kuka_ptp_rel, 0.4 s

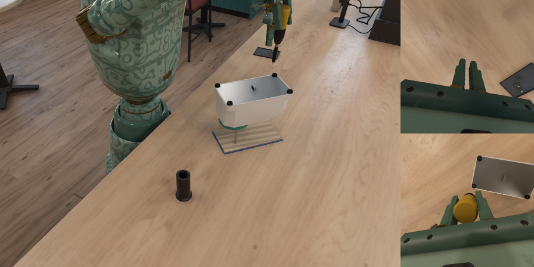R joints 135 3 -101 65 -103 106 -133, 574 15 374, 26 2 -96, -32 -94 -11, 32. L joints 54 79 -42 118 122 -93 -83, 440 337 138, 12 -31 -94, -55 77 -32, 9. Torso joints 244. Base. Camera 835 -935 786, -37 65 -66, 87 50 1

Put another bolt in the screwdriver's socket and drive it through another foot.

R: PTP_REL {A1 0.87, A2 -1.69, A3 -2.46, A4 1.13, A5 -2.38, A6 -2.17, A7 -8.01}
R: GRIP(21.9)
L: PTP_REL {A1 -9.79, A2 10.63, A3 -4.15, A4 -7.88, A5 4.58, A6 18.13, A7 8.81}
L: GRIP(9.5)
